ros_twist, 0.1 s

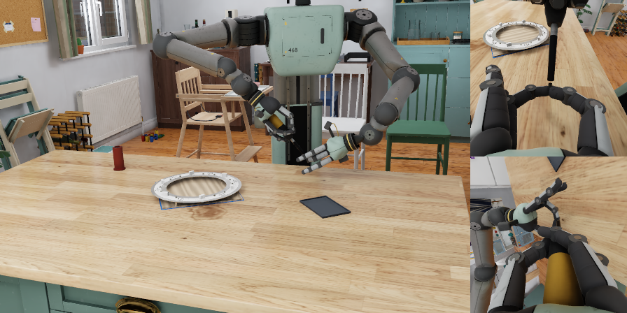R 477 -125 185, 25 68 -69, -24 -64 -73, 21, tips 0 -3 143, 23 -7 141, 0 36 148, -23 -5 144. L 502 -72 88, -32 -85 -42, -93 37 -3, 0, tips 0 9 129, 23 -84 143, 0 -4 131, -23 -78 145. Base. Camera 2224 -415 622, -96 5 -28, 6 100 -4

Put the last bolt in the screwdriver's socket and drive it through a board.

right_twist: {linear: {x: 0.000, y: 0.000, z: 0.000}, angular: {x: 0.00, y: 0.00, z: 0.00}}
right_gripper: {position: 0.006}
right_thumb: {thumb_x: 0.000, thumb_y: 0.000, thumb_z: 0.000}
right_index: {index_x: 0.000, index_y: 0.000, index_z: 0.000}
right_middle: {middle_x: 0.000, middle_y: 0.000, middle_z: -0.010}
right_ring: {ring_x: 0.000, ring_y: 0.000, ring_z: 0.000}
left_twist: {linear: {x: -0.002, y: -0.011, z: 0.013}, angular: {x: 0.00, y: 0.00, z: 0.00}}
left_gripper: {position: 0.000}
left_thumb: {thumb_x: 0.000, thumb_y: 0.000, thumb_z: 0.000}
left_index: {index_x: 0.000, index_y: 0.000, index_z: 0.000}
left_middle: {middle_x: 0.000, middle_y: 0.000, middle_z: 0.000}
left_ring: {ring_x: 0.000, ring_y: 0.000, ring_z: 0.000}
cmd_vel: {linear: {x: 0.000, y: 0.000}, angular: {z: 0.00}}
